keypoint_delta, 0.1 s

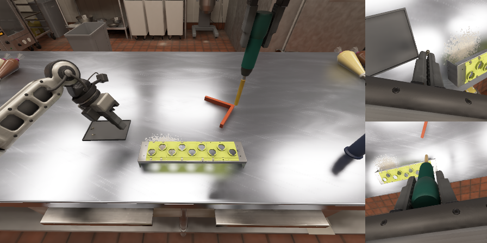R 153 120 363, -1 100 2, 100 1 0, 34. L -203 384 367, 43 90 3, 83 -38 -41, 2. Base. Head 0 45. Camera 442, 0 71 71, 100 0 0

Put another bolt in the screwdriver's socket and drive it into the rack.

R498489500510500500490500500 L520506499544467492547475508 B500500500
